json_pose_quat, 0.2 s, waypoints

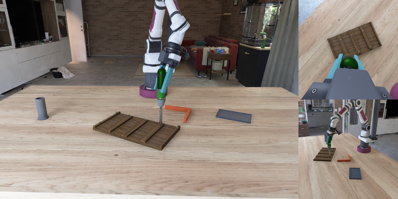R 446 31 172, 20 -29 -93, -82 -57 0, 35. Camera 1231 17 410, -94 -3 -34, -3 100 0
{"arm": {"position": [0.446, 0.031, 0.172], "rotation": [0.084, 0.873, -0.454, 0.159], "gripper": 0.035}}

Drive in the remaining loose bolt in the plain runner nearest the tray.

{"arm": {"position": [0.448, 0.029, 0.173], "rotation": [0.074, 0.875, -0.456, 0.148], "gripper": 0.026}}
